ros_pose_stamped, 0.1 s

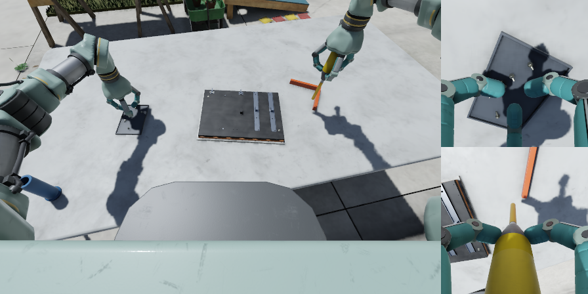R 636 -354 933, -3 -1 -100, -70 -71 3, 28, tips 0 -24 131, 19 9 132, -19 10 132. L 606 353 789, -3 -2 -100, 82 -58 -2, 25, tips 0 21 133, 18 -10 133, -18 -10 133. Base. Head 0 59. Camera 96 0 1355, 52 0 -86, 0 -100 0
right_pose: {position: {x: 0.6358, y: -0.3543, z: 0.9326}, orientation: {x: 0.925, y: -0.380, z: -0.010, w: 0.010}}
right_gripper: {position: 0.0281}
right_thumb: {thumb_x: 0.0000, thumb_y: -0.0240, thumb_z: 0.1315}
right_index: {index_x: 0.0186, index_y: 0.0095, index_z: 0.1318}
right_middle: {middle_x: -0.0189, middle_y: 0.0097, middle_z: 0.1320}
left_pose: {position: {x: 0.6058, y: 0.3529, z: 0.7888}, orientation: {x: -0.887, y: -0.461, z: 0.019, w: 0.000}}
left_gripper: {position: 0.0250}
left_thumb: {thumb_x: 0.0000, thumb_y: 0.0207, thumb_z: 0.1328}
left_index: {index_x: 0.0175, index_y: -0.0102, index_z: 0.1327}
left_middle: {middle_x: -0.0178, middle_y: -0.0103, middle_z: 0.1327}
base: {forward: 0.0000, left: 0.0000, turn_left: 0.000}
head: {pan: 0.001, tilt: 1.021}

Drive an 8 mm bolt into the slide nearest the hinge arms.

right_pose: {position: {x: 0.6360, y: -0.3542, z: 0.9336}, orientation: {x: 0.925, y: -0.380, z: -0.010, w: 0.010}}
right_gripper: {position: 0.0134}
right_thumb: {thumb_x: -0.0010, thumb_y: -0.0029, thumb_z: 0.1164}
right_index: {index_x: -0.0036, index_y: -0.0042, index_z: 0.1128}
right_middle: {middle_x: 0.0079, middle_y: -0.0066, middle_z: 0.1080}
left_pose: {position: {x: 0.6046, y: 0.3523, z: 0.7816}, orientation: {x: -0.880, y: -0.472, z: 0.043, w: 0.003}}
left_gripper: {position: 0.0160}
left_thumb: {thumb_x: 0.0000, thumb_y: 0.0151, thumb_z: 0.1328}
left_index: {index_x: 0.0136, index_y: -0.0077, index_z: 0.1327}
left_middle: {middle_x: -0.0139, middle_y: -0.0078, middle_z: 0.1327}
base: {forward: -0.0001, left: 0.0001, turn_left: 0.000}
head: {pan: 0.002, tilt: 1.021}
